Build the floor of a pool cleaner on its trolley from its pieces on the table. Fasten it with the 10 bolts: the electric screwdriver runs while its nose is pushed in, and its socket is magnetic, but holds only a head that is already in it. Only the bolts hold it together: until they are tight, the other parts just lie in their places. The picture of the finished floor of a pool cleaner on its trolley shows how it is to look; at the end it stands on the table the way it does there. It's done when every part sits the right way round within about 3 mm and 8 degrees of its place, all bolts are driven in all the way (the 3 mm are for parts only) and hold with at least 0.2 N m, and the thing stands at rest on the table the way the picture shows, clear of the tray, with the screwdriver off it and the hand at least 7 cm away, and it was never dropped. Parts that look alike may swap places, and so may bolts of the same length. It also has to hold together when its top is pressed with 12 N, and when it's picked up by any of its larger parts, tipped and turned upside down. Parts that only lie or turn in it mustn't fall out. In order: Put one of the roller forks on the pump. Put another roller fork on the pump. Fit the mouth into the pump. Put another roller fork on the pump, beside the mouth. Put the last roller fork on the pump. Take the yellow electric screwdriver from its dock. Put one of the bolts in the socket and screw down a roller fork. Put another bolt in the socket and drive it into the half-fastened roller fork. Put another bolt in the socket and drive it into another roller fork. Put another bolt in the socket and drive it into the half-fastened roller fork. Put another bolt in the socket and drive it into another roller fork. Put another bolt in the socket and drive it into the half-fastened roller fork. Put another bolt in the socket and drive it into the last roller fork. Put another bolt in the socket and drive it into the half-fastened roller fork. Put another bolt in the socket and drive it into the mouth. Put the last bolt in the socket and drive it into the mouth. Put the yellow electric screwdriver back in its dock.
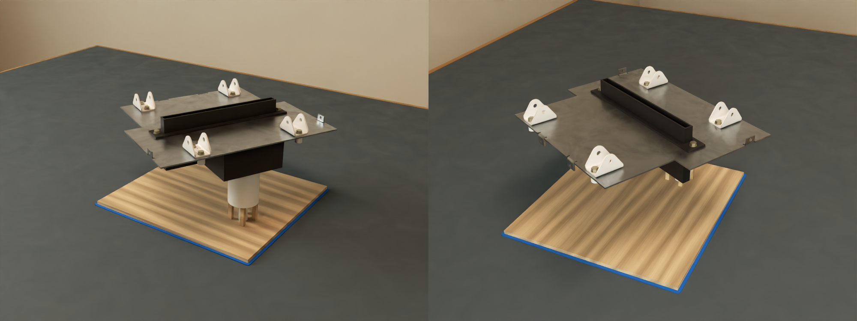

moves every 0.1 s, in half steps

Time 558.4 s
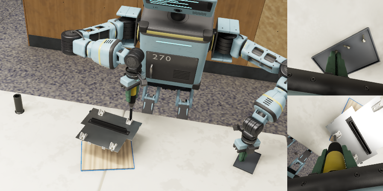C537 R503756582500600500430500428035e433706614 L639819557500600500595500530003e681720603

hold
R500510498
hold
R500510500
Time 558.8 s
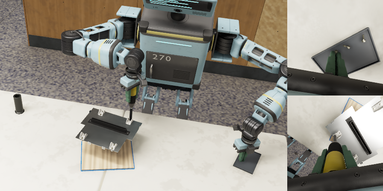C537 R503756582500600501430501428035e433706614 L639819557500600500595500530003e681720603

hold
R500510500
R500510500
hold
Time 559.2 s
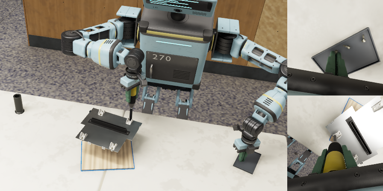C537 R503756582500600500430500428035e433706614 L639819557500600500595500530003e681720603

R500510500
hold
hold
hold
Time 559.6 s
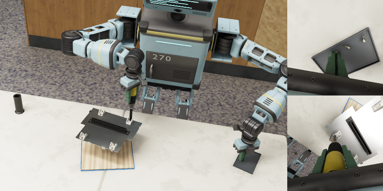C537 R503757582500600500430500428035e433706614 L639819557500600500595500530003e681720603

hold
hold
hold
hold
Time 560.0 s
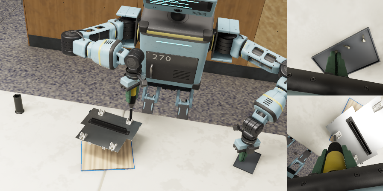C537 R503757582500600500431500428035e433706614 L639819557500600500595500530003e681720603

hold
R500508500500502500500
hold
hold
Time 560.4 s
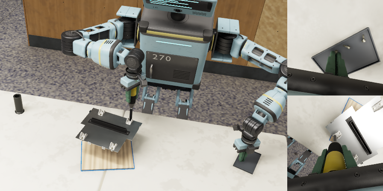C537 R503757582500600500430500429035e433706614 L639819557500600500595500530003e681720603

hold
hold
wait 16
L500500500
R500506500 L500496500
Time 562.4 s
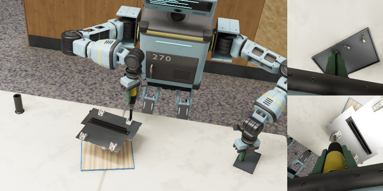C537 R503757582500600500430500429035e433706614 L639819557500600500595500530003e681720603

R500502500 L494488499500498502500
R500494500 L478480500501492508500
R500484500 L458474505505486515500
R504470497 L435472512508478523500
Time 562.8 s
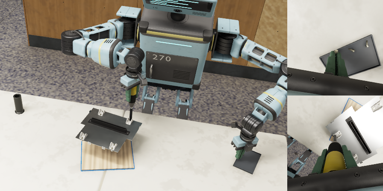C537 R503754582500600500430500429035e433706614 L632815557492600502592507538003e682719604

R511450496 L415472513510472531500e495494493
R527444491 L405474517514468534500
R546444484 L401472515517466538500
R567456476e560466459 L397474516519468537500
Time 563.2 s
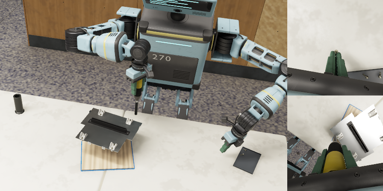C537 R511743579500600500430500429035e439700610 L611808561465594507576523560003e681719602

R582472471 L397474514521468537500e487512484
R588492470 L399474514525468536500
R584506471 L399472512525470536500
R573522475 L393476515529470538500
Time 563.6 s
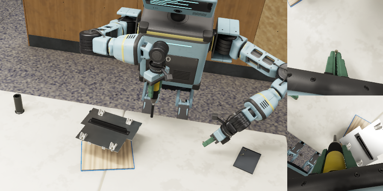C537 R529742573500600501430500429035e456696600 L589803564440579512553527581003e677723598

R559522479 L391472515533470539500
R538516485 L395470515533474537500e472534479
R519510493 L397468514533478535500
R508506497 L399468514535480535500
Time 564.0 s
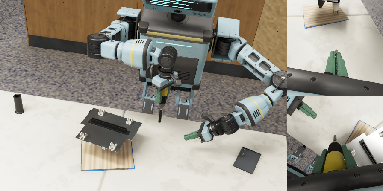C537 R537745570500600500430500429035e464698596 L566796567419556517530516594003e671730593

R502502500 L401470515538480534500
L401470514538482532500
L405470513536486532500
L415472511534490529500
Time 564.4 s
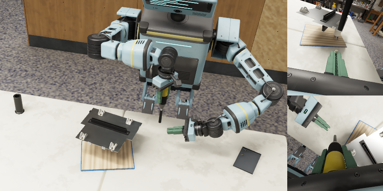C537 R537746570500600500430500429035e465698596 L545789570406530519517493598003e662744591

L433476510529492523500
L456482506519494517500
L476492504512496510500
L490496502
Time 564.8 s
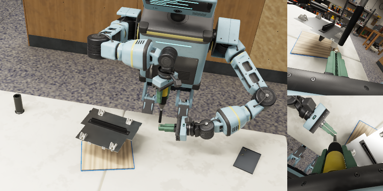C537 R537746570500600500430500429035e464698596 L536786571403518518515482597003e656752591

hold
hold
hold
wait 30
R500502500
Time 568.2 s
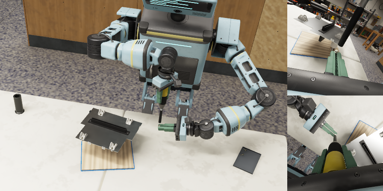C537 R537746570500600500430500429035e464698596 L536786571403518518515482597003e656752591

R500508500
R498514500
R498516502
R500512502
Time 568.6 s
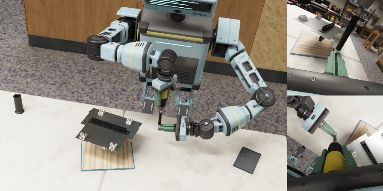C537 R536749570500600500430500429035e464700596 L536786571403518518515482597003e656752591

R500506500
R500504500
R500506500
R500504498
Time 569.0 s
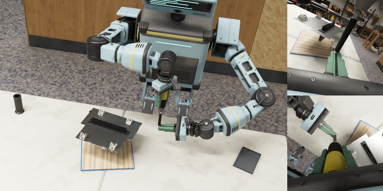C537 R536750570500600500430500429035e464701596 L536786571403518518515482597003e656752591

R499502496
R499502496
R499502496
R500502498498478500500 L498496500496502503500
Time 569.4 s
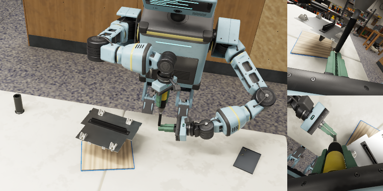C537 R536750570500600501431501427035e464701596 L536786570403518518515482597003e656752591

R498502498498450500500 L498496500494502503500
R498502498498434498500 L500496502492500503500
R500502498498432498500 L500496502492500503500e502500502
R500502498498434500500 L500498502492500503500
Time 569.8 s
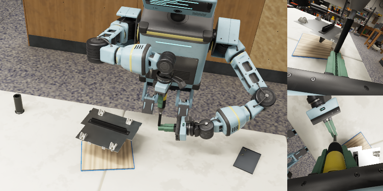C537 R536751569500600501472501404035e464703595 L536786570403517517515488598002e656753591

R500502498498436500500 L500500500492500503500
R500502498498436500500e498500500 L500500500492500503500
R500500498496436501500 L500498500494502503500
R500498500498438500500 L500496500494502503500
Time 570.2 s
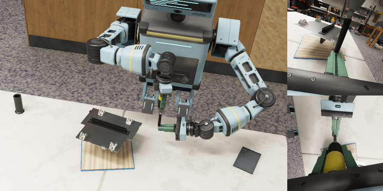C537 R536751569500600501520501402035e464703595 L536786570403516517516494599003e656754592

R500500500498440500500 L500498500492500503500
R500502500498458500500 L500500500492500503500
L500498498492500503500
hold
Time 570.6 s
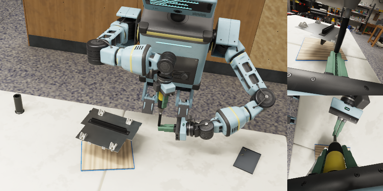C537 R536751569500600501543501410035e464704595 L536786570402516516516499599003e656755593

L500498500
hold
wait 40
L500500500500500500514
L500500500500500500507
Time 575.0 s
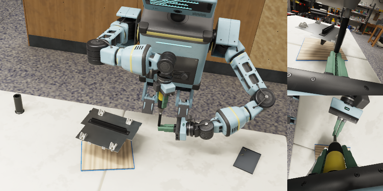C537 R536751569500600501543501410035e464704595 L536786570402516516516499599009e656755593

hold
hold
R500496502
R498488502
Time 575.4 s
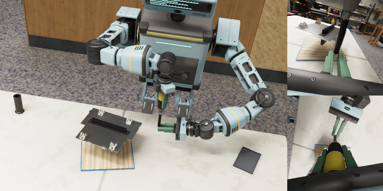C537 R536751570500600500543501410035e464704595 L536786570402516516516499599011e656755593

R496478503
R484466503
R468460506
R449460509
